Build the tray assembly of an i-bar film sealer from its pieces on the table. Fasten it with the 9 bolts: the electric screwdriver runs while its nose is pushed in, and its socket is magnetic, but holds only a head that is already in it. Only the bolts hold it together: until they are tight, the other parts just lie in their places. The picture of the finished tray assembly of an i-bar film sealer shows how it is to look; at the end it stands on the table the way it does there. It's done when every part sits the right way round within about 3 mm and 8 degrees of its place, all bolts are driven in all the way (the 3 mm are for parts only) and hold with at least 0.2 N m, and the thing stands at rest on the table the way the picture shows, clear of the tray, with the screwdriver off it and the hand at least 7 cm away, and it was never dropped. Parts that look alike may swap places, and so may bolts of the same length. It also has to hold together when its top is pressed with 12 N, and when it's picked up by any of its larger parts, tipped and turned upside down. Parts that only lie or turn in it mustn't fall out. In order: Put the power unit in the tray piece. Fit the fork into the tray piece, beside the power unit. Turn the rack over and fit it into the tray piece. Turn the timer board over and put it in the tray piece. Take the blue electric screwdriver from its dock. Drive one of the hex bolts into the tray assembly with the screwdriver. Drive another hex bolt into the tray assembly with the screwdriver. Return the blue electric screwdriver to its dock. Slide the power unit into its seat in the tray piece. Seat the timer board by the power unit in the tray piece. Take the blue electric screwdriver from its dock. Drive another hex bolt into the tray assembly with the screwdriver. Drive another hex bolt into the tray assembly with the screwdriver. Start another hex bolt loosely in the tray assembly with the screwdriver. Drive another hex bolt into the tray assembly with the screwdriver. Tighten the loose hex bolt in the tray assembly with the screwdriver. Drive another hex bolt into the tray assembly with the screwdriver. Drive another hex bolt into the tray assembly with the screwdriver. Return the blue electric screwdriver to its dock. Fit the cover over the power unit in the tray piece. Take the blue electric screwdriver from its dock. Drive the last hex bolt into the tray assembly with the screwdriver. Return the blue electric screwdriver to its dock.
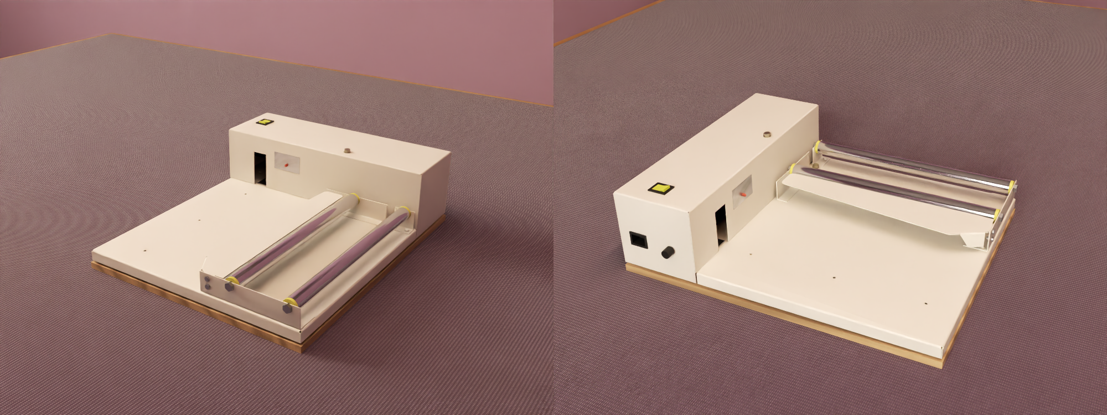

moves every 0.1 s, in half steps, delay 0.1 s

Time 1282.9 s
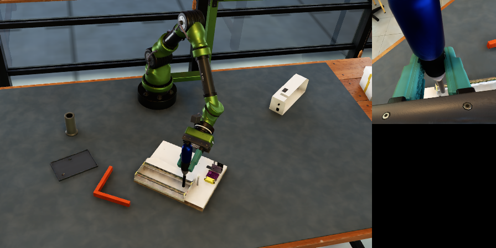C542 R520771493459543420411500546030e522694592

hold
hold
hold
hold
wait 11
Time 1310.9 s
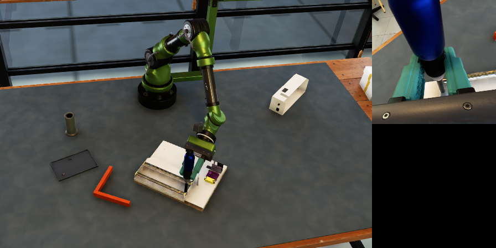C542 R522780492458542419411500546030e526699587

hold
R500502500
hold
R500500498
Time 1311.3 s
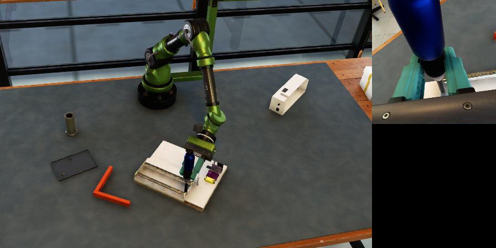C542 R522780492458542419411500546030e526699588

R500498498
R500498498
hold
hold
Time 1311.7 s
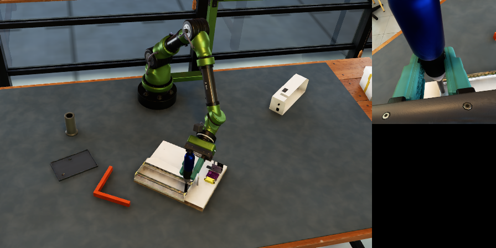C542 R522780492458542420411500546030e526699588

hold
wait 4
R500502500
R500506502
R500508502
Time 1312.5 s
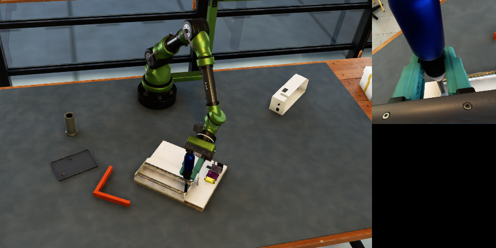C542 R522780492458542420411500546030e526699587

R500508502
R500508500
R500510500
hold
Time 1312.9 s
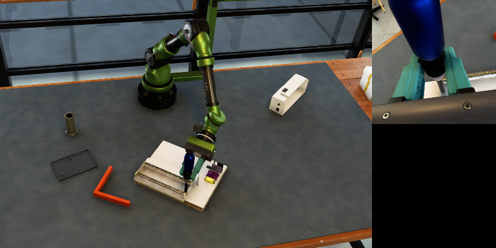C542 R522780492458542419411500546030e526699587

hold
hold
hold
hold
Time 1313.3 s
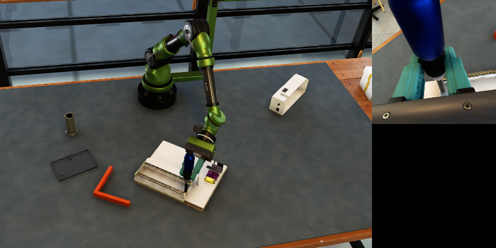C542 R522780492458542419411500546030e526699587

R502508502
hold
hold
hold
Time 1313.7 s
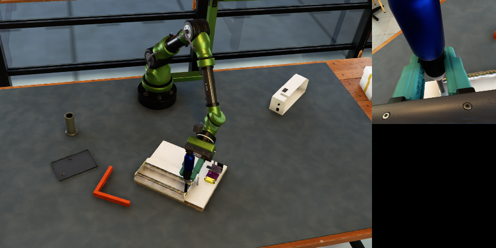C542 R522781492458541419411500546030e527699587

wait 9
R500506500
R500502500
R500500498
R500500498
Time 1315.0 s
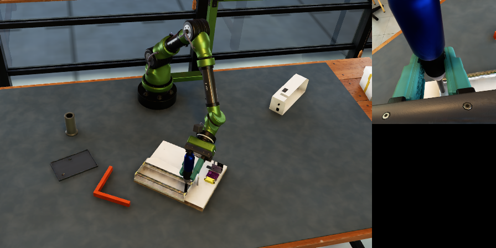C542 R522780492458542419411500546030e526699587

R500500500
hold
hold
hold
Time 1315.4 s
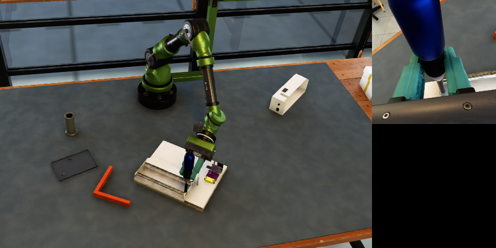C542 R522780492458542419411500546030e526699588

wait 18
R500498500
R500496500
R500492500
R500486500
R500482500
R500484500
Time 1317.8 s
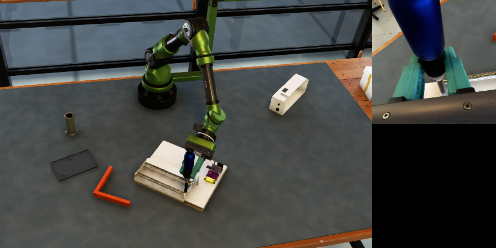C542 R522778492459542419411500546030e525698588

R500484500
R500484500
R500488500
R500492500
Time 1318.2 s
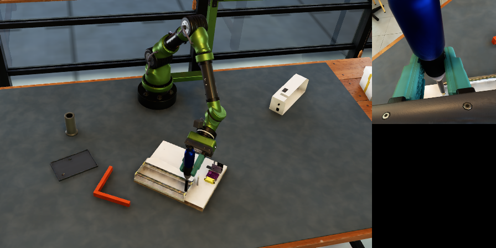C542 R522775492459542419411500546030e524696590

hold
hold
hold
hold
hold
hold
hold
hold
hold
hold
R500498500
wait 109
R500492500
R500482500
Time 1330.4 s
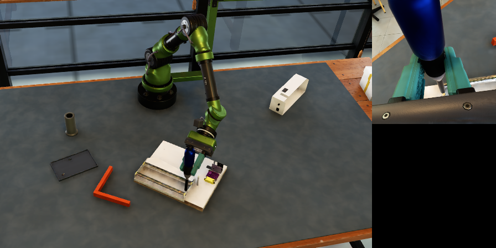C542 R522774492458542419411500546030e524696590

R498470502
R492460503500502500500
R477458505500504500500
R460458509502506498500
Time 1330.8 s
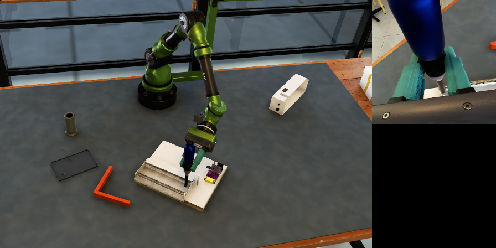C542 R521767493458542420412500547030e521692594

R444464512502510498500
R427472516502512498500
R415480518502514498500
R409484517502516498500
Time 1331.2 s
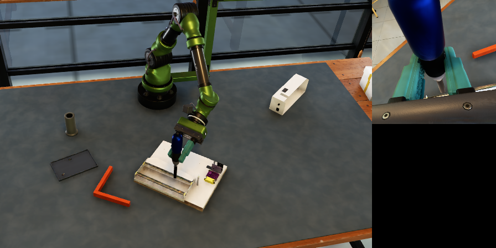C542 R507760496453545424415501553030e514687598

R404488519502518498500
R404490523502516498500
R406494523502516500500
R406498521502518500500
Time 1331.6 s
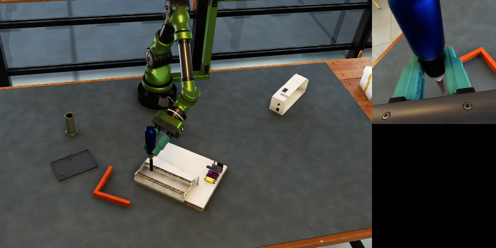C542 R486758500444547432423501563030e507685601

R406502521502518500500
R408504523500516500500
R408506525500516500500
R408508525500516502500
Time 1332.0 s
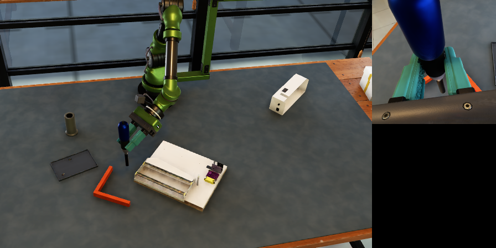C542 R465759505436548440431500573030e503684601

R410510522500516502500
R408514519498518502500
R408516519498516502500
R410518522497516504500
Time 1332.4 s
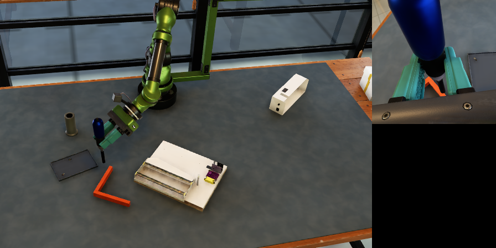C542 R444762509428547448442500581030e501686596

R410522522497516504500
R412524522497516504500
R416526522497514504500
R424528520497512504500
